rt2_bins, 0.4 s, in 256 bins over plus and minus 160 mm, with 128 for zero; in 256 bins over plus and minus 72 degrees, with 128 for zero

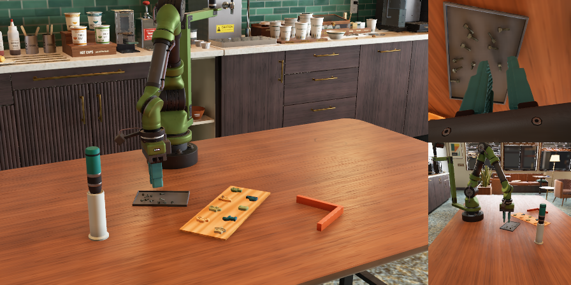R 71 -292 46, 3 2 -100, -59 81 0, 21. Camera 664 -1599 605, -29 91 -30, 95 31 0

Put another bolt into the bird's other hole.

0 128 128 125 128 128 126 225
